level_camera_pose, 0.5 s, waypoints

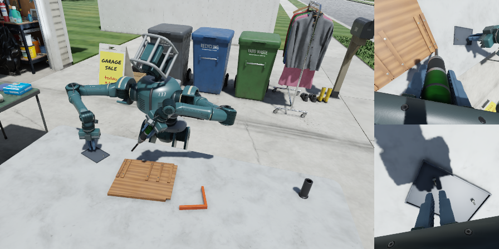R -529 891 1199, 1 100 0, 100 -1 9, 10. L -177 686 1061, -55 82 15, -57 -50 65, 35. Base. Camera 930, 2 51 86, 100 -4 0
R368723550501600500600499509010 L456671515445582515443450565035 B500500500

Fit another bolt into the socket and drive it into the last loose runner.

R368727552501600500600500507011 L456671515445582515443449565000
